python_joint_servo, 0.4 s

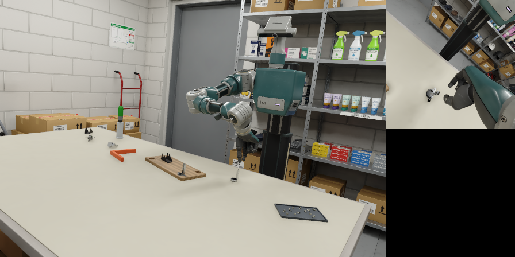R joints 71 12 -83 83 106 -104 -110, 409 52 104, 0 0 -100, -100 -6 0, 10, tips 15 29 124, 15 65 125, 6 44 75, -10 40 66, -21 39 60. Torso joints 677. Base. Camera 1480 583 420, -79 -59 -18, -61 79 9
arm.servo_j([1.232, 0.216, -1.456, 1.441, 1.841, -1.816, -1.923])
arm.gripper.move(0.010)
arm.move_thumb(0.015, 0.029, 0.124)
arm.move_index(0.015, 0.065, 0.125)
arm.move_middle(0.006, 0.044, 0.075)
arm.move_ring(-0.010, 0.040, 0.066)
arm.move_little(-0.021, 0.039, 0.060)
torso.move(0.677)
base.move(0.000, 0.000, 0.000)

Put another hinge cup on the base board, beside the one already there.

arm.servo_j([1.221, 0.215, -1.533, 1.386, 1.842, -1.768, -2.001])
arm.move_middle(0.006, 0.043, 0.075)
arm.move_little(-0.021, 0.039, 0.059)
torso.move(0.679)
